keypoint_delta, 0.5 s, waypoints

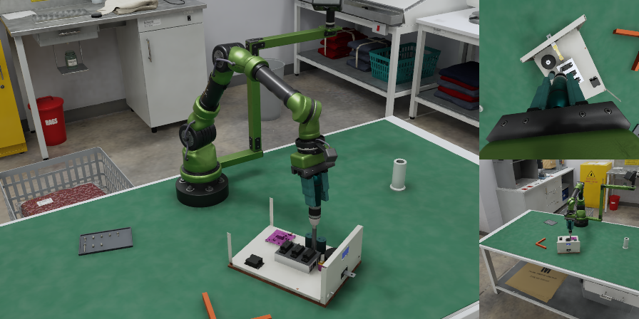R 158 695 1127, 11 98 -15, -83 0 -56, 31. Camera 905, -2 46 89, 100 4 0

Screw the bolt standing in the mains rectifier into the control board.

R499500502476500482526500516
